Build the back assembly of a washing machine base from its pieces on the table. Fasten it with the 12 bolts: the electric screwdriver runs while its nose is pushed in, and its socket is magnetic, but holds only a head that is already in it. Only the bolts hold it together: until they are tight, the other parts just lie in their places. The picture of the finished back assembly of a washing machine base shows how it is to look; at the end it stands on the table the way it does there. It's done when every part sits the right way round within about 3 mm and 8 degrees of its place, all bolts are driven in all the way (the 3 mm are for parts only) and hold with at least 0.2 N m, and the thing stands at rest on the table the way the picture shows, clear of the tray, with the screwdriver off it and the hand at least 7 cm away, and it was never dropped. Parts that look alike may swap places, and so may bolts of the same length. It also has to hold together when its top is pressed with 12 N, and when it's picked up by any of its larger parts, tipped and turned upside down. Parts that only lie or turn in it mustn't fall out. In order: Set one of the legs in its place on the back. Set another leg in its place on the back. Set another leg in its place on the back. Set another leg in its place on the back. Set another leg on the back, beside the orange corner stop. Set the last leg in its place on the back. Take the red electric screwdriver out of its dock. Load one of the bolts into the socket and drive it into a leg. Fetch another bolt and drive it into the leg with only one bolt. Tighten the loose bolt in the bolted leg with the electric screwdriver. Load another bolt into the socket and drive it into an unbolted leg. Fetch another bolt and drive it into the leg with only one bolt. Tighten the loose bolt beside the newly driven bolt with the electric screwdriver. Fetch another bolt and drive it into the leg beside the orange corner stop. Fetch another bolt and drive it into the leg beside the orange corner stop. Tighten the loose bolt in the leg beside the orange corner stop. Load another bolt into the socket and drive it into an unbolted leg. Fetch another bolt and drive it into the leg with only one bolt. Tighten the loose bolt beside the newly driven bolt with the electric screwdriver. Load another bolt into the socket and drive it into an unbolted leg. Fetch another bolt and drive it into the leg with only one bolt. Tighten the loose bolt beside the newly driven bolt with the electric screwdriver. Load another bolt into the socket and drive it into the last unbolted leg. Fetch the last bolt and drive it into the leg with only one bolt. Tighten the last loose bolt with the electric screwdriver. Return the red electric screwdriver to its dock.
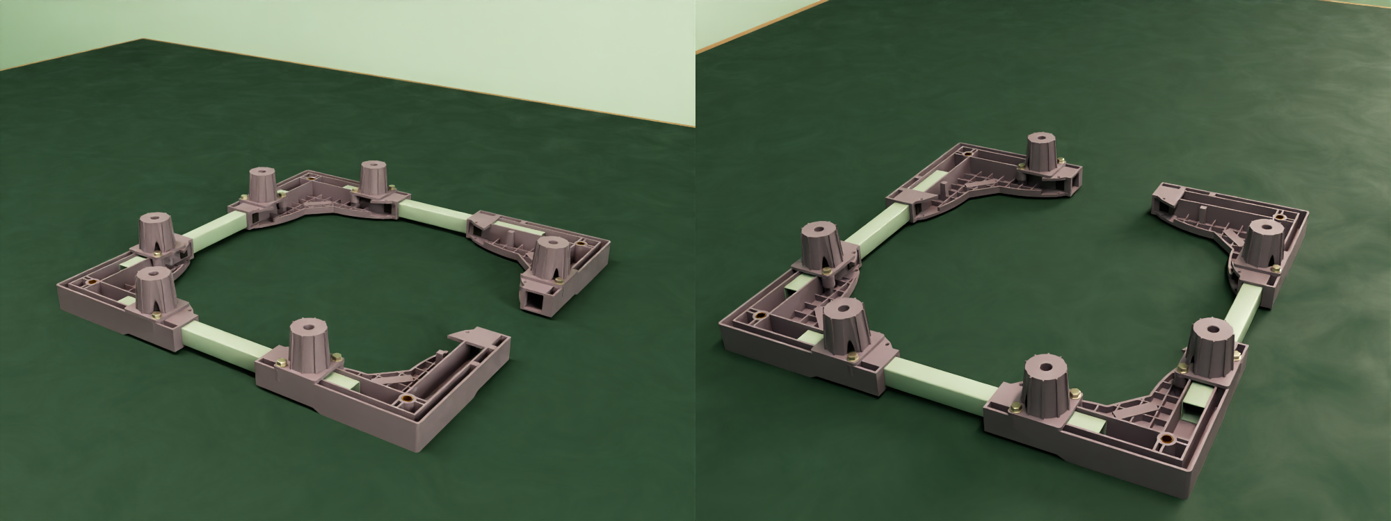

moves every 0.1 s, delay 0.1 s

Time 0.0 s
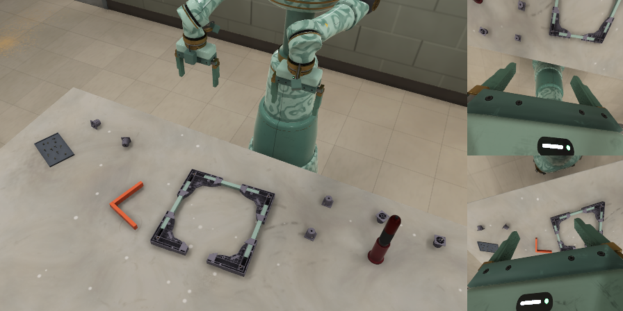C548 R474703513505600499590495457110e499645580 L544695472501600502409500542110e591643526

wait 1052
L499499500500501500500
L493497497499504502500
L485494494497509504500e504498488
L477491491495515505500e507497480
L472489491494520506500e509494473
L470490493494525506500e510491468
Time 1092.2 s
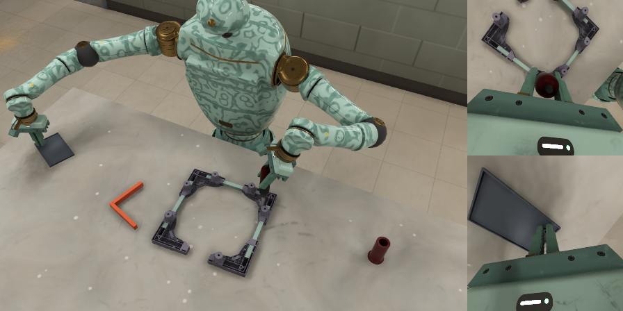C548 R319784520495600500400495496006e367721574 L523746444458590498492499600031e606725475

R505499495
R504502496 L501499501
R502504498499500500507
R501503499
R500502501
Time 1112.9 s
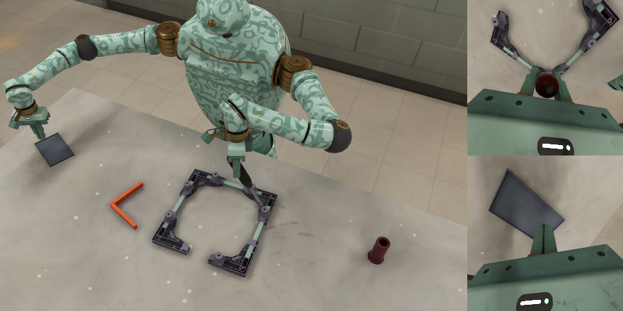C548 R326776520499600497400499491002e366717580 L503741450500599484496516599031e571709455

R549495484493487491500 L479490510504503509500
R555495482493485489500 L477489511504503510500
R557494481492485489500 L475489512505503511500
R558495481491486489500 L475489512505503512500
R557494481490486489500 L476488511505503512500
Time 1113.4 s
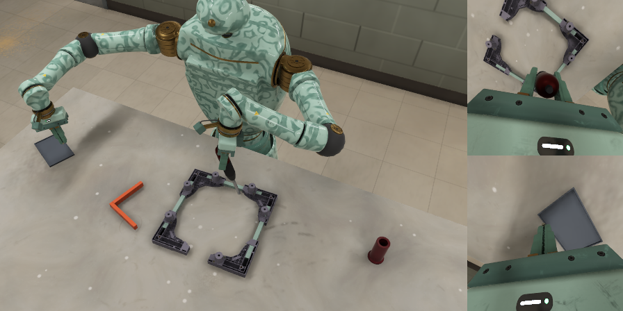C548 R352773510517598487406511467002e366719585 L491737456482598493500507600031e566712454

R556494481490485490500e500502500 L476489512504503511500e487514498
R555494481489485490500 L476490512504503511500
R555495481489486490500 L476490512505503511500
R557495480488487491500 L476488512505504512500
R558494480487487492500 L477488512504504512500
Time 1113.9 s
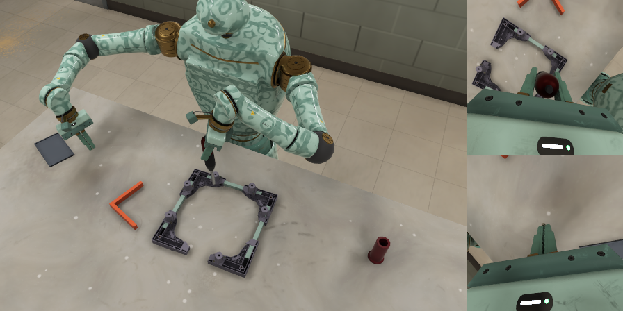C548 R381770500537590477421518442002e366721583 L478732461462593503505498600031e559719453

R558493481487487491500 L477488512504503511500
R557494480486487491500 L476488512504503511500
R556495480486488492500 L476488511504503512500e483517502
R557495479485488492500 L476488511504503512500
R556493479484489493500 L477488511505503512500
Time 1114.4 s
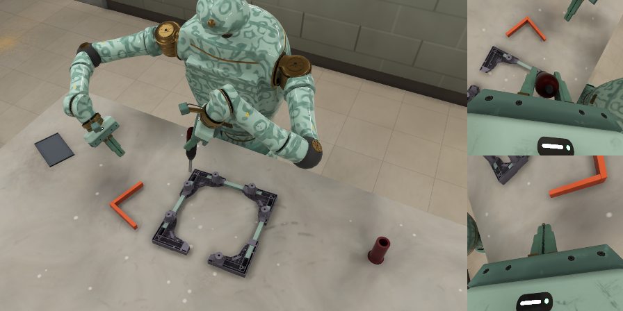C548 R410768490555577468439511422002e367728576 L465726467445582513512493599031e551726454

R551492481485490493500 L477488511504503511500
R545493485487492494500 L477488511504503511500
R537494488489493495500 L478492511503502510500
R526496491492495496500 L480498509503501509500
R516498495495497498500 L485504508502501506500e487521508
